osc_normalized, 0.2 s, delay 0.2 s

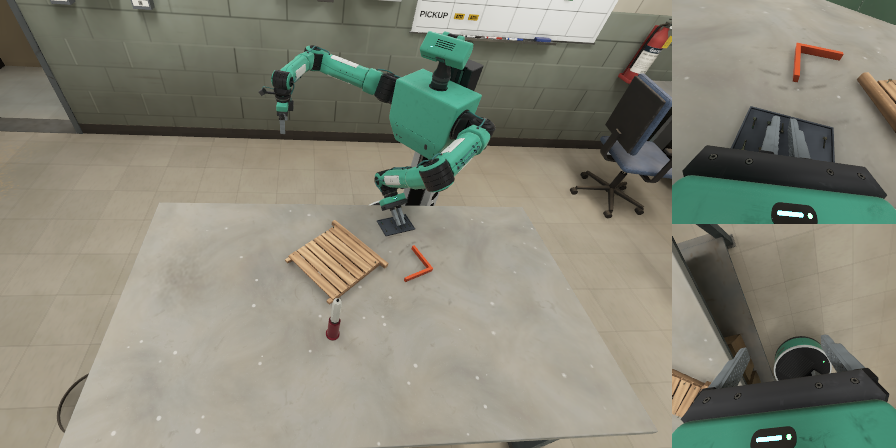R 558 -442 252, -1 0 -100, -69 -73 0, 106. L 425 205 31, 25 79 -56, 95 -30 0, 13. Base. Camera 1427 716 1127, -51 -46 -73, -72 69 8

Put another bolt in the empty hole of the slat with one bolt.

[0.000, 0.000, 0.000, 0.000, 0.000, 0.000, -0.93, 0.002, 0.002, -0.024, 0.002, 0.002, 0.008, 0.76, 0.000, 0.000, 0.000]
